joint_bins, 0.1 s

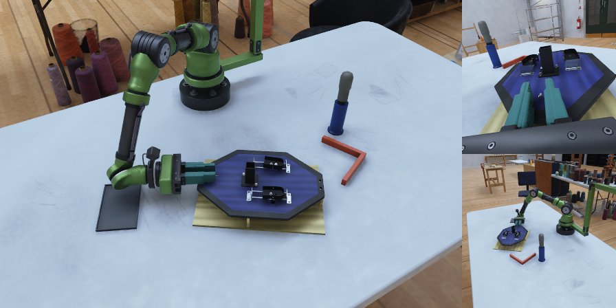R joints 48 65 -5 85 21 132 -21, 388 -179 65, 44 90 -3, 90 -44 0, 20. Camera 1015 -469 768, -64 36 -68, 49 87 -1

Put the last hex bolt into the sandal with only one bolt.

128 128 128 128 128 128 128 0
